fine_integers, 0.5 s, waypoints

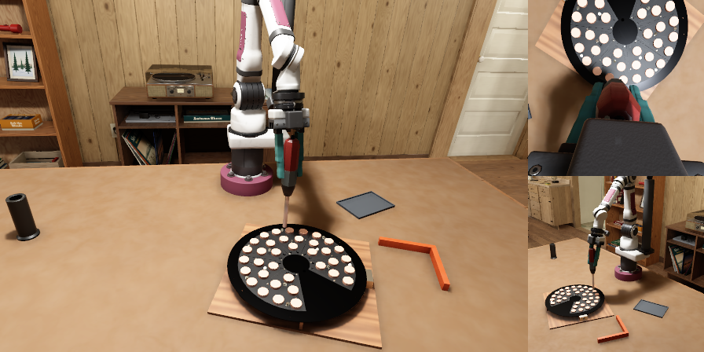R 306 58 193, 26 4 -96, 15 -99 0, 32. Camera 951 -117 520, -88 16 -46, 16 99 4
30601,5839,19278,-30875,-2295,-4134,3195

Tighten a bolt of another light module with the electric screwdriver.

30417,5385,18494,-30879,-2284,-4146,1981
